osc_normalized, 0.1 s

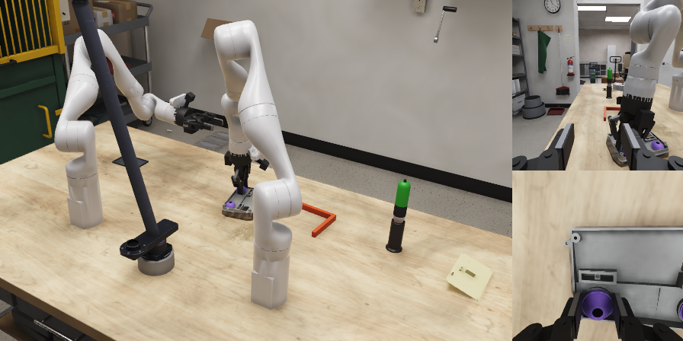R 454 11 48, 14 3 -99, -96 -22 -15, 34. L 539 193 200, 0 -100 0, -100 0 0, 52. Camera -912 -861 917, 77 46 -45, 52 -85 2

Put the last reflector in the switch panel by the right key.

[0.000, 0.000, 0.000, 0.000, 0.000, 0.000, 0.42, 0.000, 0.000, 0.000, 0.000, 0.000, 0.000, -0.22]
